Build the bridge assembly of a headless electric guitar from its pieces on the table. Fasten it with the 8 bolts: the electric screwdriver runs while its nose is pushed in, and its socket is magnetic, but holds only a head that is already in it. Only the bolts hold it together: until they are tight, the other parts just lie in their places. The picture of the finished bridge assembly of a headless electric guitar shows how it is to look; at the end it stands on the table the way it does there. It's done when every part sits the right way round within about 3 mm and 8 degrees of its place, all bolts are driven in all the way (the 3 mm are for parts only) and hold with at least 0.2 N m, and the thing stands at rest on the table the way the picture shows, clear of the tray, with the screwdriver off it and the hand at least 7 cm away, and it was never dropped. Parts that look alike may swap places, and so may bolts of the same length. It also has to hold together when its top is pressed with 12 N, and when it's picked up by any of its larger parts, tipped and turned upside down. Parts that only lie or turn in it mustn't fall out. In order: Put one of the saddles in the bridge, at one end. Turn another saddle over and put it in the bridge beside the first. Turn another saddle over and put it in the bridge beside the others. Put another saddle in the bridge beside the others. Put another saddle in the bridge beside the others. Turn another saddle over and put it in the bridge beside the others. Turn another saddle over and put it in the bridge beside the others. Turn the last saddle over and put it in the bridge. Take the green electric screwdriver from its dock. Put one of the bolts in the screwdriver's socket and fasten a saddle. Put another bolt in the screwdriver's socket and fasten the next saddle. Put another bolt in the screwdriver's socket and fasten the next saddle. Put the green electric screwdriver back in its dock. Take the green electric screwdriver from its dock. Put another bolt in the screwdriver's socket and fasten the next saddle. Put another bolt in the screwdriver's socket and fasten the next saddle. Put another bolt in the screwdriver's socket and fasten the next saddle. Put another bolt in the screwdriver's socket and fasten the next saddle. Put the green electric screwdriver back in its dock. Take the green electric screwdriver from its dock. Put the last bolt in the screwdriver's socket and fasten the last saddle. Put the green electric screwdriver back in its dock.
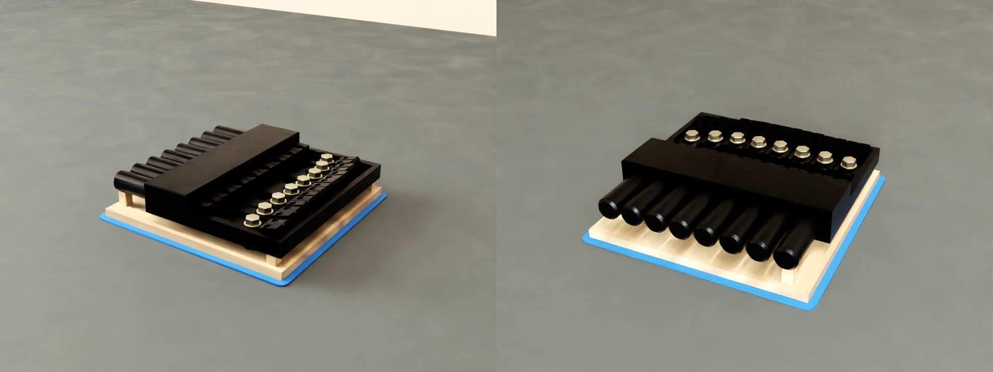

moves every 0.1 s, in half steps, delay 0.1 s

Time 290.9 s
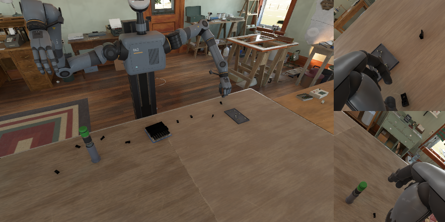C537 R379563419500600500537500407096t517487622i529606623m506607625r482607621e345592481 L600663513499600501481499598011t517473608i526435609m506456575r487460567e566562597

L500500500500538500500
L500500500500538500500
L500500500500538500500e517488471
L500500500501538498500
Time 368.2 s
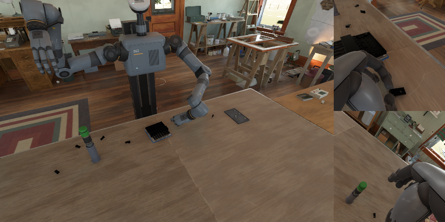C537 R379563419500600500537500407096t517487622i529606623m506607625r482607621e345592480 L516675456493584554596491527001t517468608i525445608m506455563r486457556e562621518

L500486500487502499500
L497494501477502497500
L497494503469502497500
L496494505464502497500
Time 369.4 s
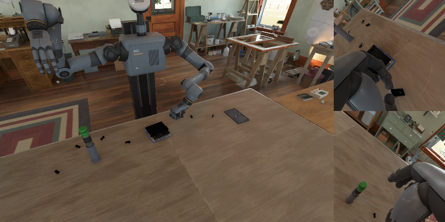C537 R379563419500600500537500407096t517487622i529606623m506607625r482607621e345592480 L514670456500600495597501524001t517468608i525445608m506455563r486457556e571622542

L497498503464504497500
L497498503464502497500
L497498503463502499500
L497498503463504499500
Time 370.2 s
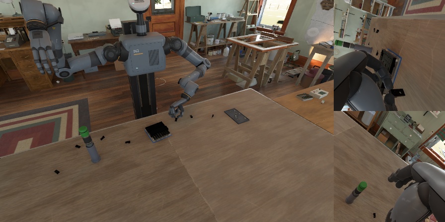C537 R379563419500600500537500407096t517487622i529606623m506607625r482607621e345592480 L512669455501583444598510516001t517467608i525445608m506455563r486457556e570624564

L497500503463504499500
L497502501470504500500
L498502499476502500500
L498508499485500500500
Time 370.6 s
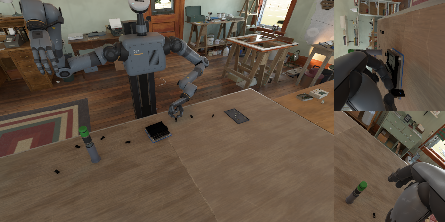C537 R379562419500600500537500407096t517487622i529606623m506607625r482607621e345592480 L512669455500566425598513511001t517467608i525445608m506455563r486457556e568623571

L499520502
L499518502
L500508500
hold
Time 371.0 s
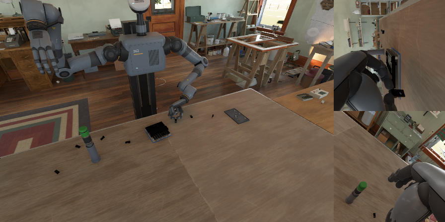C537 R379563419500600500537500407096t517487622i529606623m506607625r482607621e345592480 L512672455500560420598514510000t517467608i525445608m506455563r486457556e568624573

Li500504499
hold
hold
hold
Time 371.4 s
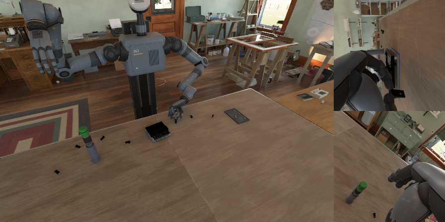C537 R379563419500600500537500407096t517487622i529606623m506607625r482607621e345592480 L512672455500561420598514510000t517467608i525445609m506455563r486457556e568624573

Lt502495498i500504497
hold
hold
L502502501
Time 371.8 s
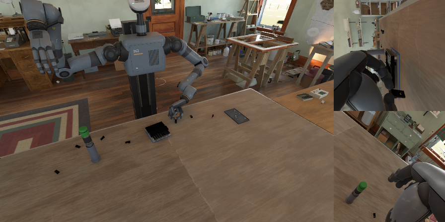C537 R379563419500600500537500407096t517487622i529606623m506607625r482607621e345592480 L512672455500561420598514510000t517467608i525445609m506455563r486457556e568624573

L502504501
L500506500
L500506500
L500506500
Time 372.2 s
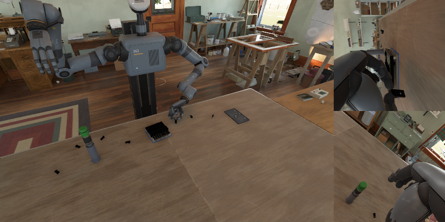C537 R379563419500600500537500407096t517487622i529606623m506607625r482607621e345592480 L512673455500561420598514510000t517467608i525445609m506455563r486457556e568624572

L500506500
L500504500
L500504500
L500504500
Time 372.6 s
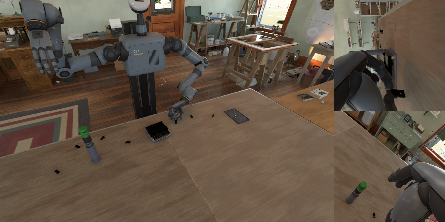C537 R379563419500600500537500407096t517487622i529606623m506607625r482607621e345592480 L512674455500561420598514510000t517467608i525445609m506455563r486457556e568624572

hold
L500502500
L500504500
L500504500
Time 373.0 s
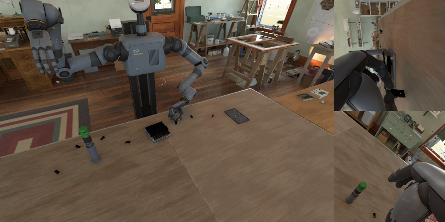C537 R379563419500600500537500407096t517487622i529606623m506607625r482607621e345592480 L512674455500561420598514510000t517467608i525445609m506455563r486457556e568624572

L500500500
hold
L501498498
hold
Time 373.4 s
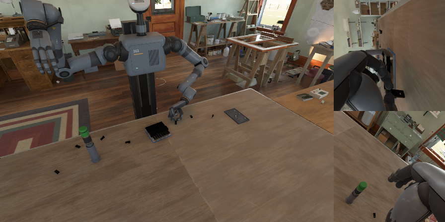C537 R379563419500600500537500407096t517487622i529606623m506607625r482607621e345592480 L512675455500561420598514510000t517467608i525445609m506455563r486457556e568624572

hold
hold
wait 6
L500500504
L500502509
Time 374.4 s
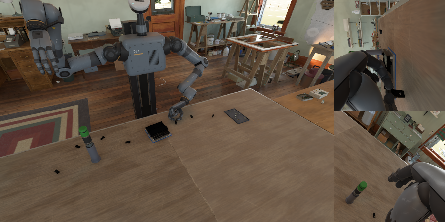C537 R379563419500600500537500407096t517487622i529606623m506607625r482607621e345592480 L512674455500561420598514510000t517467608i525445609m506455563r486457556e568624572

L501504512
L500504511
L500504511
L500506509t501496498i500503498
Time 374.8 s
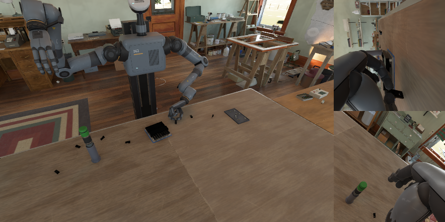C537 R379562419500600500537500407096t517487622i529606623m506607625r482607621e345592480 L512675457500561420598514510000t517467608i525445609m506455563r486457556e568623573

L501504507t500498499i500501499
Lt500501500i500499500
hold
Lt500503500i500498500
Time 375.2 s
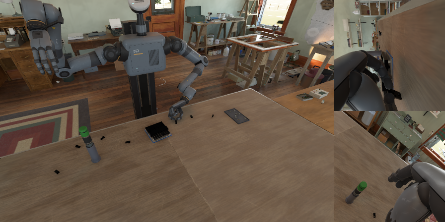C537 R379562419500600500537500407096t517487622i529606623m506607625r482607621e345592480 L512676458500561420598514510001t517467608i525444608m506455563r486457556e568622574

Lt500504500i500496500m500500501r500500501
Lt500505500i501493500m500501502r500501502
Lt500504500i501492500m500500506r500501505
Lt500502500m500500506r500502506
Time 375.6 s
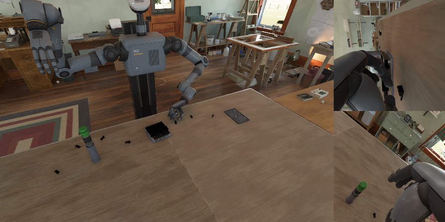C537 R379563419500600500537500407096t517487622i529606623m506607625r482607621e345592480 L512676458500561420598514510008t517471607i525439608m506456565r487458558e568622574

Lm500500506r500502506
Lm500500505r500501505
Lm500501504
Lr500500502
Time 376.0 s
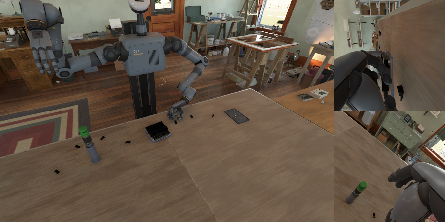C537 R379563419500600500537500407096t517487622i529606623m506607625r482607621e345592480 L512676458500561420598514510011t517473607i526435609m506456573r487460565e568623574

L500494500m500500502
L500486500r500500501
L500474500
L501468503
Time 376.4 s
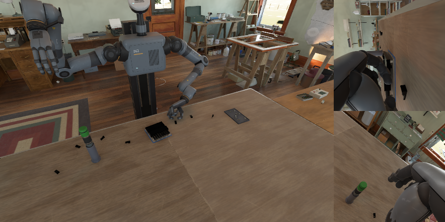C537 R379563419500600500537500407096t517487622i529606623m506607625r482607621e345592480 L512674458500561420598514511011t517473607i526435609m506456575r487460566e568622575

L501478503
L500490500
hold
hold
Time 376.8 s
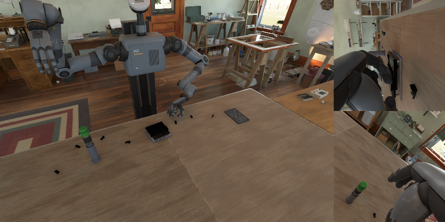C537 R379563419500600500537500407096t517487622i529606623m506607625r482607621e345592480 L512670458500561420598514510011t517473607i526435609m506456575r487460567e569621576

hold
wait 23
L500496500500504500500
L500488500504510500500
L501482498511518500500
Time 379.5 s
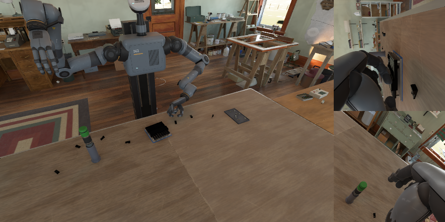C537 R379562419500600500537500407096t517487622i529606623m506607625r482607621e345592480 L512669458498561421599514508011t517473607i526435609m506456575r487460567e570620575

L503480497516524498500e548432440
L503482497519530497500
L501484498519532497500
L501486498519534496500
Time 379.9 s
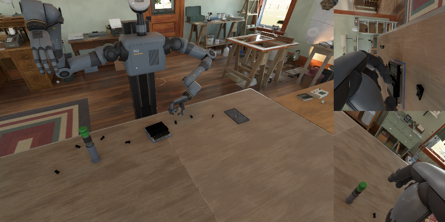C537 R380563419500600500537500407096t517487622i529606623m506607625r482607621e345592480 L512666458486569429599512492011t517473607i526435609m506456575r487460567e579608564

L498490499519534496500
L498494499520534494500
L499496497518534493500
L501496498517534490500
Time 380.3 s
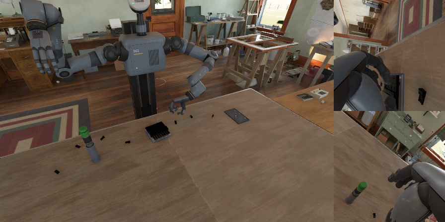C537 R380562419500600500537500407096t517487622i529606623m506607625r482607621e345592480 L512664458473579445595511469011t517473607i526435609m506456575r487460567e580607554

L498498499517532490500
L498498499518532488500
L497498497516532488500
L497498497515532487500
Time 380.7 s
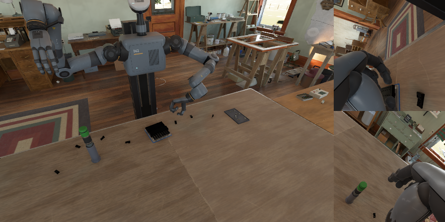C537 R379562419500600500537500407096t517487622i529606623m506607625r482607621e345592480 L512663458468587462585509448011t517473607i526435609m506456575r487460567e579608542

L496498498513532486500
L498498499513532486500
L498498499512532483500
L496500500512532483500
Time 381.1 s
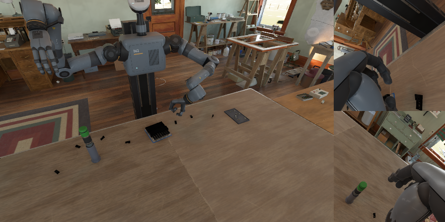C537 R379563419500600500537500407096t517487622i529606623m506607625r482607621e345592480 L511663458470593478571507430011t517473607i526435609m506456575r487460567e575608529

L496500500510532483500
L496500498508532482500
L496500498508532482500
L496504500506532481500
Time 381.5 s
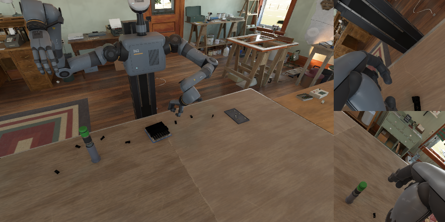C537 R379563419500600500537500407096t517487622i529606623m506607625r482607621e345592480 L511663458478597491553504415011t517473607i526435609m506456575r487460567e570606517

L496512500504532480500
L496518500504532480500e471492457
L495524502504532482500
L495530502503530484500e473484462
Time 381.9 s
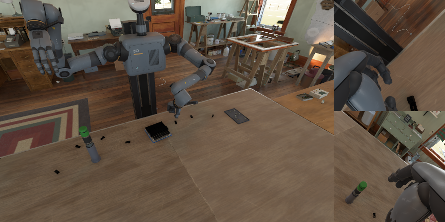C537 R379563419500600500537500407096t517487622i529606623m506607625r482607621e345592480 L510666458491600499531502405011t517473607i526435609m506456575r487460567e564605508

L497538503502522486500e477484468
L498534499500514489500
L499520502500508496500
hold
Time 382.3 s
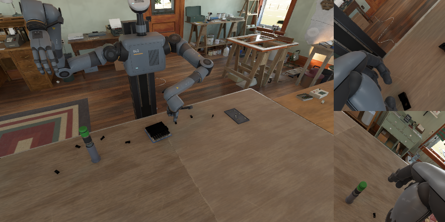C537 R379563419500600500537500407096t517487622i529606623m506607625r482607621e345592480 L510673458500600501517501401011t517473607i526435609m506456575r487460567e559603501

hold
hold
hold
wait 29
L501502498500498500500t500499500i500501500
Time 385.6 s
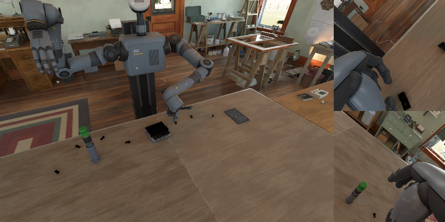C537 R379563419500600500537500407096t517487622i529606623m506607625r482607621e345592480 L510673458500600500516500401011t517473607i526435609m506456575r487460567e559604501

L503504499500494500500t500497499i500503499m500500498r500500498
L505506498500492500500t501495499i500504499m500500497r500500497
L505506498500492500500r500500497
L505506498500492500500t500497499i500502499m500500497r500500497
